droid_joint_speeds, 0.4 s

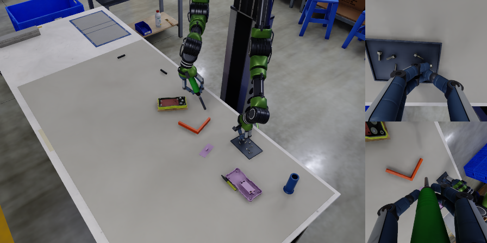R joints -45 30 67 -15 -86 -96, 483 226 1007, -22 37 -90, -76 52 40, 21, tips 0 -19 145, 12 18 146, -12 20 147. L joints 48 15 51 23 -99 33, 361 470 785, 0 0 -100, -9 -100 0, 0, tips 0 1 143, 12 -1 145, -12 -1 145. Torso joints 796. Base. Camera 1236 1101 1995, -42 -55 -73, -80 61 0

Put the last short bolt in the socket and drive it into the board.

[0.00, 0.00, 0.00, 0.00, 0.00, 0.00, 0.95, 0.000, 0.017, -0.010, 0.000, -0.012, -0.006, 0.000, -0.013, -0.006, 0.00, -0.02, 0.06, 0.00, -0.04, 0.02, 1.00, 0.000, 0.000, 0.000, 0.000, 0.000, 0.000, 0.000, 0.000, 0.000, 0.000, 0.000, 0.000, 0.000]
